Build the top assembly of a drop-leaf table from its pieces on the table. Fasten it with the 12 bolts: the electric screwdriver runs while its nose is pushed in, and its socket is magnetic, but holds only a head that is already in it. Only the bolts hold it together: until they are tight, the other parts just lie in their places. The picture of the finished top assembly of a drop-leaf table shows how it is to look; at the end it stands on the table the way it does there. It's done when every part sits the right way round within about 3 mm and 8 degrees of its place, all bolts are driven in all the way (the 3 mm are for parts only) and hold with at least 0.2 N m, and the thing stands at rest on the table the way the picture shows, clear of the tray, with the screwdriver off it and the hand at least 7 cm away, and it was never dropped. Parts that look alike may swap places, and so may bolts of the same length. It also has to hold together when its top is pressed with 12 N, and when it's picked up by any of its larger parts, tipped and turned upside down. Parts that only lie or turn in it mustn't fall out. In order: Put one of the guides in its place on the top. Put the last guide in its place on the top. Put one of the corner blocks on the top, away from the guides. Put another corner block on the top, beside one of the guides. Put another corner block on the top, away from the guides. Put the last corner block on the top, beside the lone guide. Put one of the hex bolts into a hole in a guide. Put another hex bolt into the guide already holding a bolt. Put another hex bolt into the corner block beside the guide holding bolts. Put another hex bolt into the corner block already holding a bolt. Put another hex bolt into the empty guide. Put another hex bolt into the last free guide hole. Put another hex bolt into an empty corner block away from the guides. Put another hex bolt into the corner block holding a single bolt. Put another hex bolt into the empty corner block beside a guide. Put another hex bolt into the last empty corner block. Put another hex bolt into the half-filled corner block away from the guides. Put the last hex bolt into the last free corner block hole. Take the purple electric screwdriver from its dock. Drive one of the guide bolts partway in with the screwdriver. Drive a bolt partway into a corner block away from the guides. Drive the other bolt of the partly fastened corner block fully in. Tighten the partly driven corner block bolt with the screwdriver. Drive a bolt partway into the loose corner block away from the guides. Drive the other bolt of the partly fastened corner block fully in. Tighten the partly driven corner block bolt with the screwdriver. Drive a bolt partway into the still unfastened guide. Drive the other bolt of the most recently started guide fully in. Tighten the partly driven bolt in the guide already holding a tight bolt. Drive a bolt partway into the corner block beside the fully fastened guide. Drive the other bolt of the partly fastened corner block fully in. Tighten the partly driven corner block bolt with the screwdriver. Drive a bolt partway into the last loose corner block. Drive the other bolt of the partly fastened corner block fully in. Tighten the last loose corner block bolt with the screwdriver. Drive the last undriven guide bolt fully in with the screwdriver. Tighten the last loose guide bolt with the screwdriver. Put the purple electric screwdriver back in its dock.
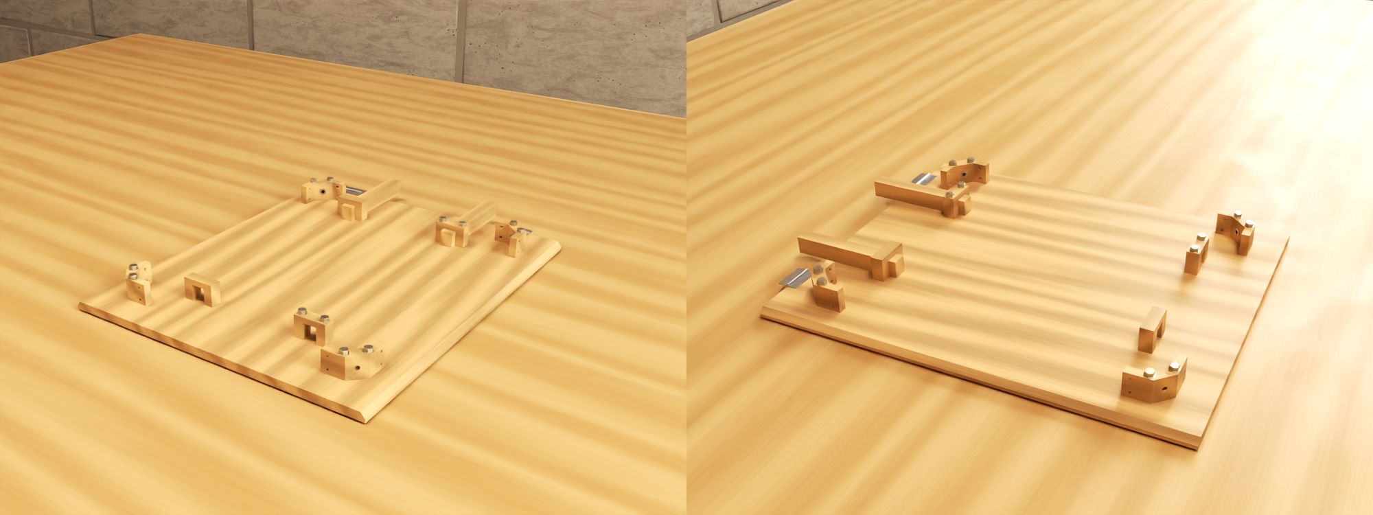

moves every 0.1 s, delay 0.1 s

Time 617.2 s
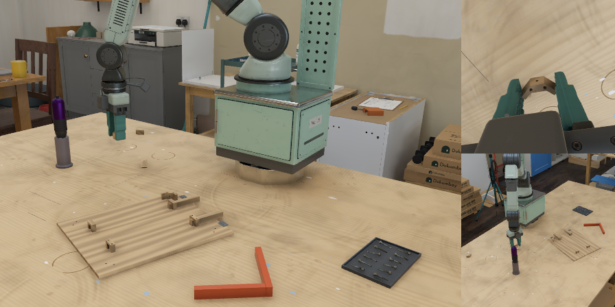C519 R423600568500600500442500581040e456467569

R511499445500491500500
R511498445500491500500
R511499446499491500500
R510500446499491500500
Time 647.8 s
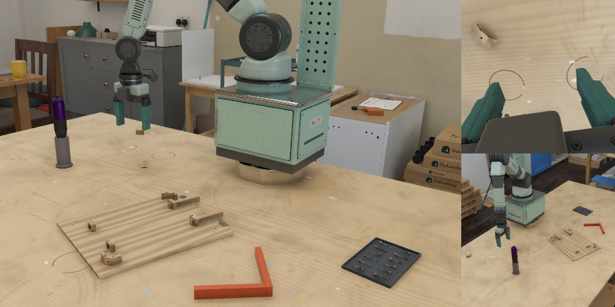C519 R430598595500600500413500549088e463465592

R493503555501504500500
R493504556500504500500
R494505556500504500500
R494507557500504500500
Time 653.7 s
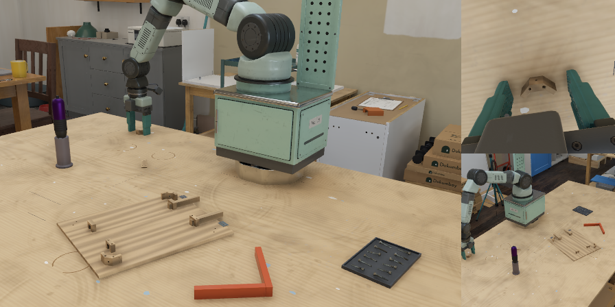C519 R423621652500600500420500560067e465497629

R500500500500500500493
R500499500500500500493
R500500500500500500493
R500500500500500500493
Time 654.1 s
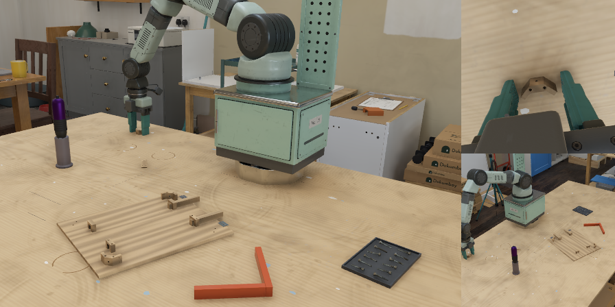C519 R424621652500600500420500560053e465497629

R500500500500500500493
R500500500500500500493
R500500500500500500493
hold
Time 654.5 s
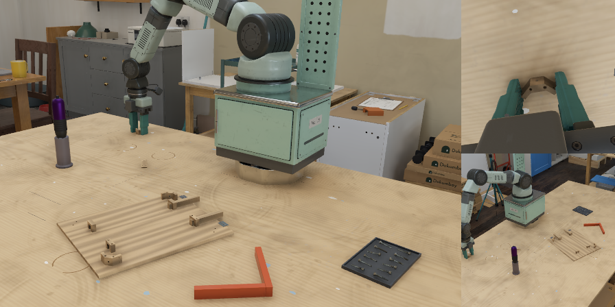C519 R424621652500600500420500560040e465497629

hold
R500500500500500500493
R500500500500500500504
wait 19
R500497500
R500491500
R500480494
R500468485500502500500
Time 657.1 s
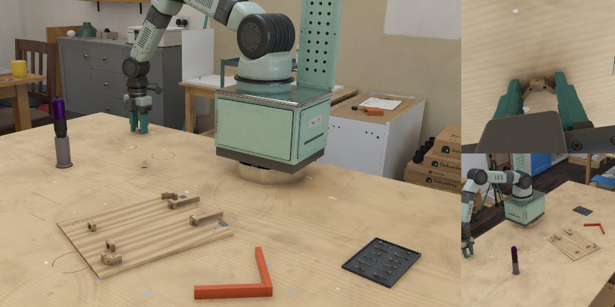C519 R424620652500600500420500560040e466496628

R499465472500504500500
R499470460500506500500
R499478451500508500500
R500484448500509500500
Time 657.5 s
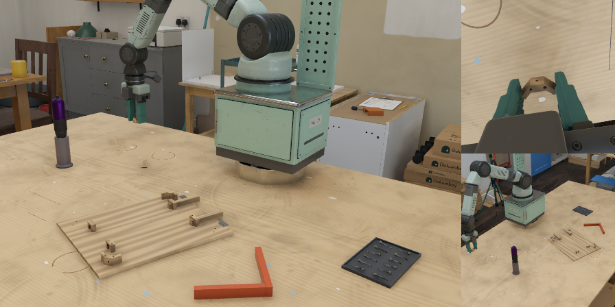C519 R423607642500600500423500564040e466482620

R500488447499509499500
R500492447499509499500
R499494446500510500500
R499495445500510500500
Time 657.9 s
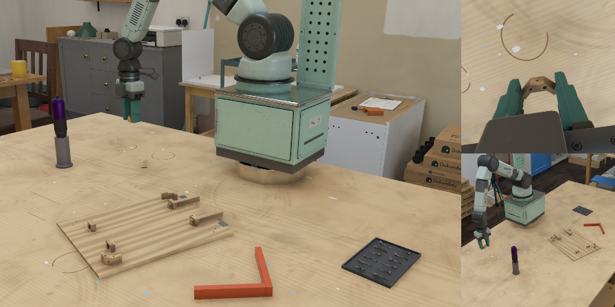C519 R423602620500600500432500574040e463473606

R499497447500509500500
R499498446500509500500
R500499445500510500500
R500499446499510500500
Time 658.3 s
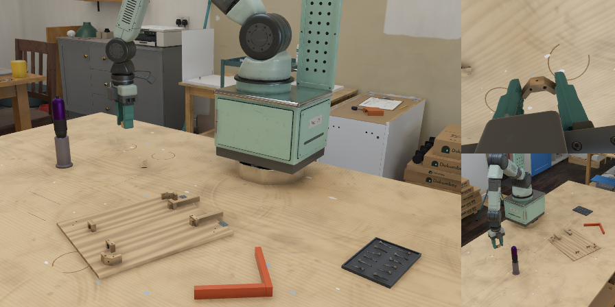C519 R422600597500600500443500582040e458469590

R500500445499510500500
R500499445500509500500
R500499446500509500500
R500500445500509500500
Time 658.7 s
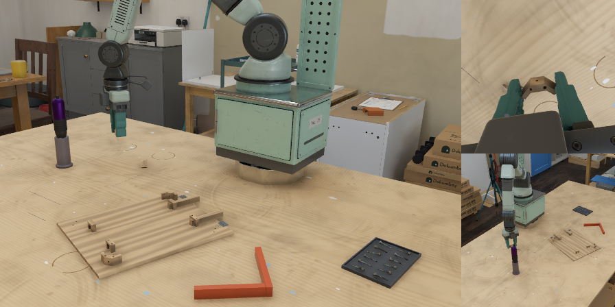C519 R422600575500600500456500590040e456467573

R500500446500510500500
R500500444500510500500
R500500444499510500500
R500501445499509500500
